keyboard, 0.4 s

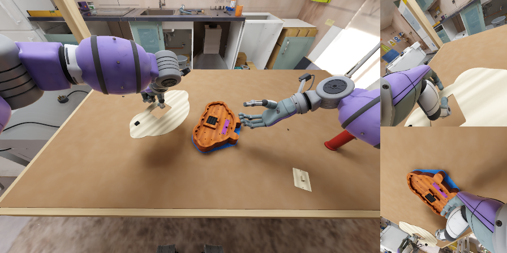R 195 316 340, -99 0 16, 0 100 0, 38, tips 15 20 125, 21 73 126, 4 73 125, -12 74 122. L -140 352 412, -4 100 3, 77 5 -63, 10, tips 18 -28 107, 18 -63 107, 7 -44 68, -10 -41 60. Base. Head 0 50. Camera 1251, 0 77 64, 100 0 0

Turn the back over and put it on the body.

R> x1 L> d66 r18 s3 e6 x10
